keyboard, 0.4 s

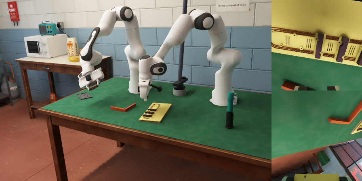R -345 572 1943, 28 72 -64, 88 -45 -12, 59. L 28 621 1770, -3 100 9, -21 8 -97, 28. Camera 729, -2 30 95, 100 7 0

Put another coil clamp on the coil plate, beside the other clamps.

R> d55 r7 s26 k14 q7 j3 x10 L> a35 r24 w3 i10 q12 j1 z3
